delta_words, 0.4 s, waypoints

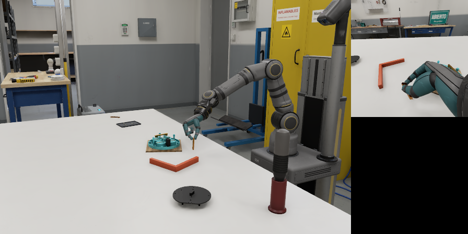R 68 383 1238, 11 70 -71, -99 5 -10, 0, tips 13 31 103, 14 46 105, 5 38 54. Base. Camera 448, 0 23 97, 100 1 0

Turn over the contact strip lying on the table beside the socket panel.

R left 2 down 10 away 1 tipnear 6t500503499i501497499m500500500 B500500500
